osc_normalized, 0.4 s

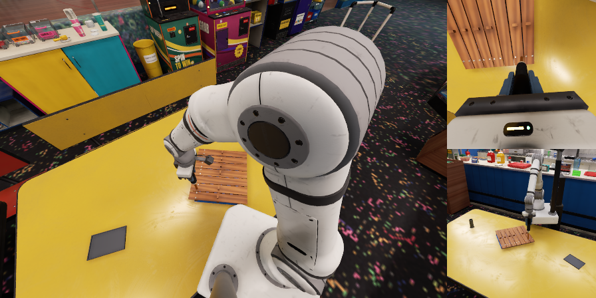R 191 405 208, 0 0 -100, -95 -31 0, 29. Base. Head 22 55. Camera -10 178 785, 53 22 -82, 38 -92 0

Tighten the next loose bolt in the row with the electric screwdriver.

[0.002, -0.006, -0.092, 0.000, 0.000, 0.000, 1.00, 0.000, 0.000, 0.000, 0.000, 0.000]
